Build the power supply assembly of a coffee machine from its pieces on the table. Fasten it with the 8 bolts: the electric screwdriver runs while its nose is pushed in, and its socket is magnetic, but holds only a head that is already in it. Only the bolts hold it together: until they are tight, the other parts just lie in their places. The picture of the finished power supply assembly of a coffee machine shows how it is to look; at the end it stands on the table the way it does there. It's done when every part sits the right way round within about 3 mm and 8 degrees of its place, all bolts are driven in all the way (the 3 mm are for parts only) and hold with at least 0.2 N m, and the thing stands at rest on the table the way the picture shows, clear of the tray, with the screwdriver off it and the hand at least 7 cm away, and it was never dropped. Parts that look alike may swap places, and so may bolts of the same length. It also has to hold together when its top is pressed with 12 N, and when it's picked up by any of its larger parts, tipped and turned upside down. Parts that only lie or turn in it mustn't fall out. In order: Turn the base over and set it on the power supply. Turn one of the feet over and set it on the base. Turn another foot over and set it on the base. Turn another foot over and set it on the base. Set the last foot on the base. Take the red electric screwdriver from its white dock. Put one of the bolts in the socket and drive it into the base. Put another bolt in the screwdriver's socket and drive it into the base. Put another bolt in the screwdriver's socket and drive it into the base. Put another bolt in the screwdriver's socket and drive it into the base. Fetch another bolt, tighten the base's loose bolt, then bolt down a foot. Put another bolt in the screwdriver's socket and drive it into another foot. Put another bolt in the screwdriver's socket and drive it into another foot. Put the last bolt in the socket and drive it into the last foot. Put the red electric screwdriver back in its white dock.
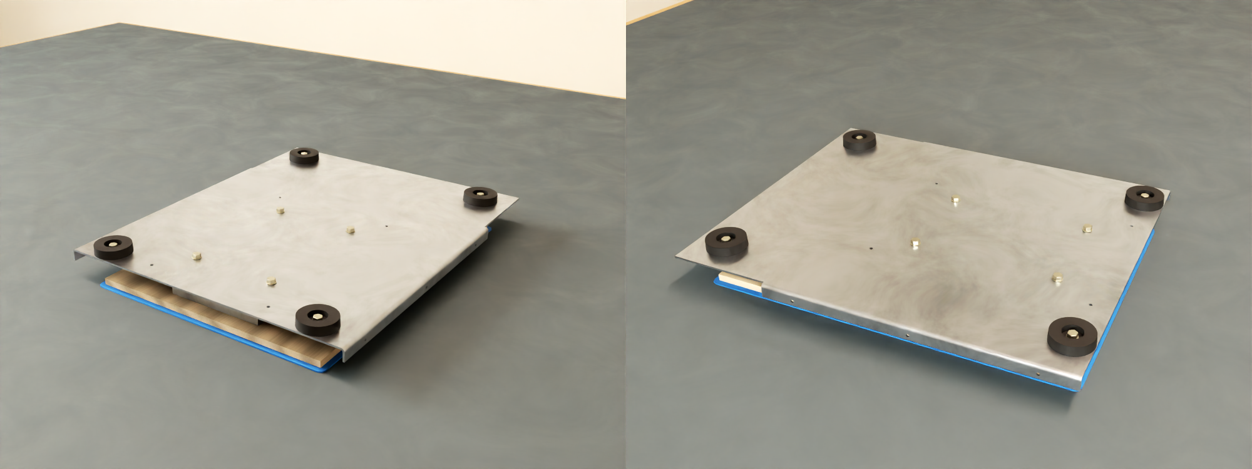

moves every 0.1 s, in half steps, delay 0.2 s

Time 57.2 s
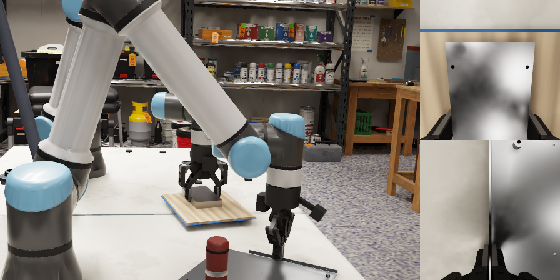C511 R540614526500600500454500411001 L498611610500600501595500531075

L501504502
L500508500500502500500
L500510500
L500508500
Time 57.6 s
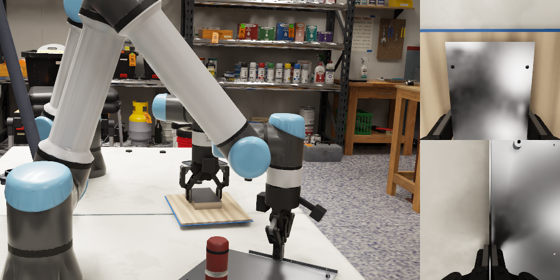C511 R540614526499600500454500411001 L498612610500600500597500523075

L500508500
L500504500
L501504502500500500514
L498504501
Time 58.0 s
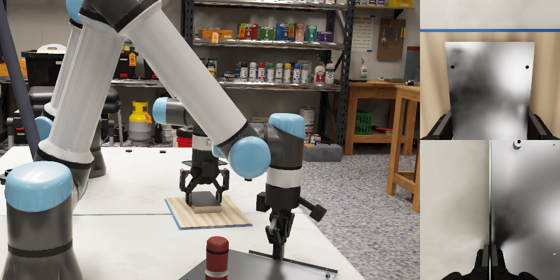C511 R540614526499600500454500411001 L498614610499600500597501523074

hold
hold
hold
L500500500
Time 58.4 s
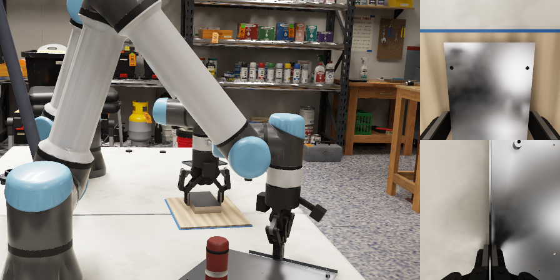C511 R540614526500600500454500411001 L498615610500600500597500523085

L500498500
L500484500
L500466500
L500442500
L502422499
L502414499
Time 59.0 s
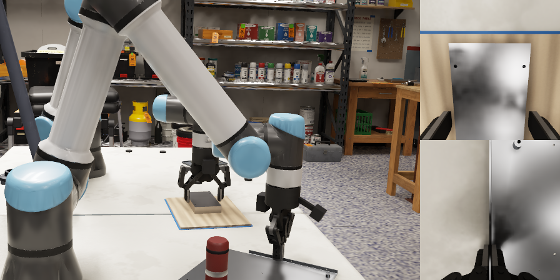C511 R540614526499600500454500411001 L498611610500600500597500523085

L500416500
L500430500
L500450500
L500474500
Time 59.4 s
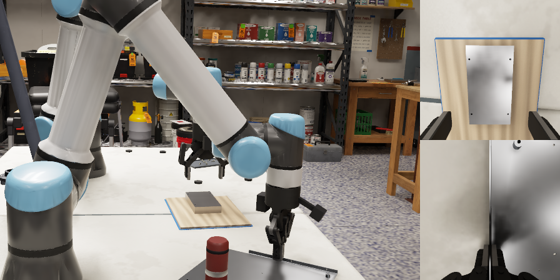C511 R540614526499600500454500411001 L498594610500600500597500523085

hold
hold
hold
hold
